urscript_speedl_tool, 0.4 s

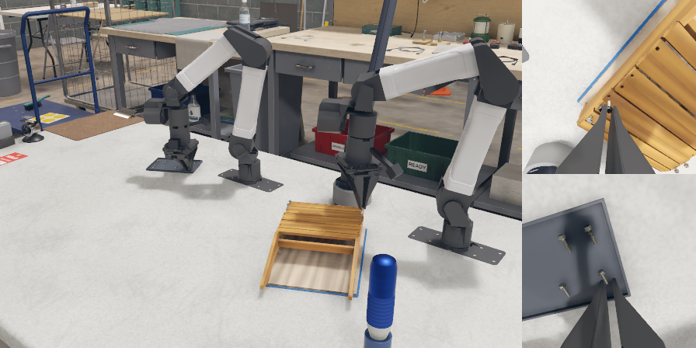R -225 603 1527, 0 100 -1, 96 0 -28, 9. L 212 521 1082, -5 100 4, -97 -3 -25, 6. Camera 618, -1 38 92, 100 2 0

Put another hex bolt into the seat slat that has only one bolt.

speedl(in_tool([0.000, 0.000, 0.000, 0.00, 0.00, 0.00]), a=5) # right
rq_move(224) # right
speedl(in_tool([0.005, -0.002, 0.027, 0.13, 0.07, -0.04]), a=5) # left
rq_move(248) # left
